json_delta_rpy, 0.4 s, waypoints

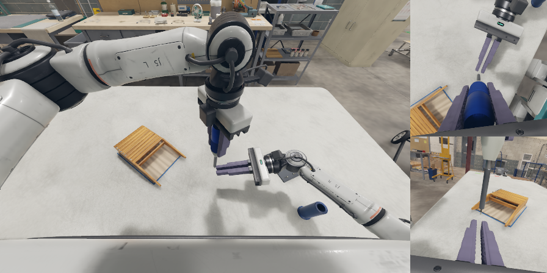R 366 -55 118, 0 96 -29, 100 0 -1, 9. L 366 -34 281, 0 0 -100, -87 -50 0, 37. Base. Head 0 52. Camera 145 0 610, 62 0 -79, 0 -100 0

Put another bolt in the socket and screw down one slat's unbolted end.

{"right": {"position": {"x": 6.9, "y": -60.0, "z": -1.1}, "rotation": {"roll": -10.0, "pitch": 18.8, "yaw": -9.3}, "grip": 0.08}, "left": {"position": {"x": 32.1, "y": 43.2, "z": -2.2}, "rotation": {"roll": -0.2, "pitch": -0.1, "yaw": 9.6}, "grip": 0.00}, "base": {"forward": -0.1, "left": -0.1, "turn_left": 0.0}, "head": {"pan": 0.1, "tilt": 0.1}}
